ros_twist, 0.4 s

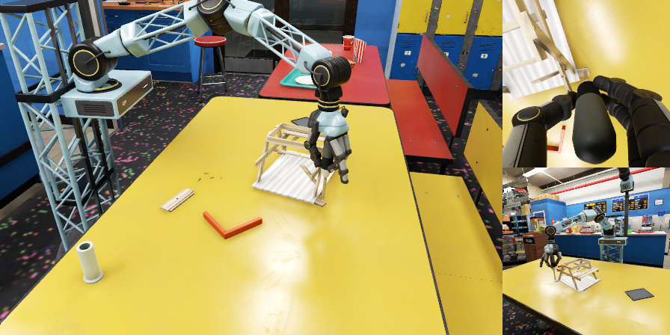R 898 -270 156, 2 -2 -100, 78 -62 2, 24, tips 0 -22 175, 30 19 177, 0 25 178, -30 95 176. Base. Camera 825 -1326 729, -12 86 -49, 99 14 -1

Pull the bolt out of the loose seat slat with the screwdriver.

twist: {linear: {x: 0.010, y: -0.004, z: -0.001}, angular: {x: 0.00, y: 0.01, z: 1.48}}
gripper: {position: 0.009}
thumb: {thumb_x: 0.000, thumb_y: 0.000, thumb_z: 0.000}
index: {index_x: 0.000, index_y: 0.000, index_z: 0.000}
middle: {middle_x: 0.000, middle_y: 0.000, middle_z: 0.000}
ring: {ring_x: 0.000, ring_y: 0.000, ring_z: 0.000}
cmd_vel: {linear: {x: 0.000, y: 0.000}, angular: {z: 0.000}}
